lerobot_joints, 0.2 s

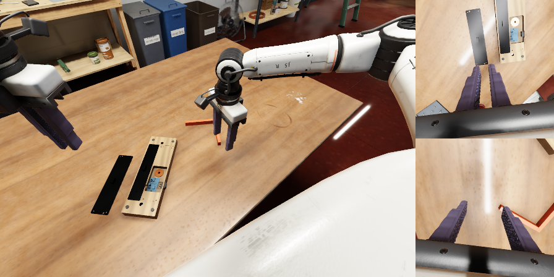R joints 91 53 -105 101 -92 76 -42, 461 -269 95, 0 1 -100, 100 0 0, 66. L joints 104 26 -93 86 -78 94 26, 494 107 263, 0 0 -100, -56 -83 0, 16. Torso joints 364. Base. Head -28 50. Camera 139 -37 568, 56 -31 -77, -48 -88 0
{"right_j1.pos": 90.7, "right_j2.pos": 52.7, "right_j3.pos": -104.5, "right_j4.pos": 101.1, "right_j5.pos": -92.1, "right_j6.pos": 76.0, "right_j7.pos": -41.6, "right_grip.pos": 52, "left_j1.pos": 104.0, "left_j2.pos": 25.7, "left_j3.pos": -93.0, "left_j4.pos": 86.2, "left_j5.pos": -77.8, "left_j6.pos": 94.1, "left_j7.pos": 26.5, "left_grip.pos": 12, "t1.pos": 364.0, "forward.pos": 0.0, "left.pos": 0.0, "turn_left.pos": 0.0, "pan.pos": -28.4, "tilt.pos": 50.1}

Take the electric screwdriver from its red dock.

{"right_j1.pos": 90.7, "right_j2.pos": 52.6, "right_j3.pos": -104.5, "right_j4.pos": 101.0, "right_j5.pos": -92.1, "right_j6.pos": 75.9, "right_j7.pos": -41.6, "right_grip.pos": 52, "left_j1.pos": 103.9, "left_j2.pos": 25.8, "left_j3.pos": -93.0, "left_j4.pos": 86.2, "left_j5.pos": -77.9, "left_j6.pos": 94.0, "left_j7.pos": 26.5, "left_grip.pos": 12, "t1.pos": 364.0, "forward.pos": -46.4, "left.pos": 0.0, "turn_left.pos": 0.1, "pan.pos": -28.4, "tilt.pos": 50.1}
